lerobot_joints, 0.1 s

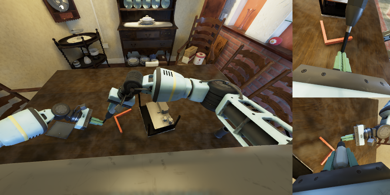R joints 91 9 -83 94 -101 61 -99, 425 142 217, 0 57 -82, 0 82 57, 33. L joints 66 63 -78 93 120 -51 95, 427 258 70, 0 -72 -70, -100 0 0, 2. Torso joints 477. Base. Camera 142 -5 633, 64 -4 -77, -6 -100 0
{"right_j1.pos": 90.7, "right_j2.pos": 9.4, "right_j3.pos": -82.9, "right_j4.pos": 93.8, "right_j5.pos": -100.8, "right_j6.pos": 60.5, "right_j7.pos": -98.5, "right_grip.pos": 30, "left_j1.pos": 66.5, "left_j2.pos": 62.7, "left_j3.pos": -78.3, "left_j4.pos": 93.1, "left_j5.pos": 120.4, "left_j6.pos": -50.9, "left_j7.pos": 95.1, "left_grip.pos": 2, "t1.pos": 476.6, "forward.pos": 0.0, "left.pos": 0.0, "turn_left.pos": 0.0}

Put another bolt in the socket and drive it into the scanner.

{"right_j1.pos": 90.6, "right_j2.pos": 9.5, "right_j3.pos": -82.9, "right_j4.pos": 94.1, "right_j5.pos": -100.9, "right_j6.pos": 60.2, "right_j7.pos": -98.5, "right_grip.pos": 20, "left_j1.pos": 66.4, "left_j2.pos": 62.6, "left_j3.pos": -78.1, "left_j4.pos": 93.2, "left_j5.pos": 120.6, "left_j6.pos": -50.9, "left_j7.pos": 95.0, "left_grip.pos": 0, "t1.pos": 476.8, "forward.pos": -0.2, "left.pos": -0.2, "turn_left.pos": 0.0}
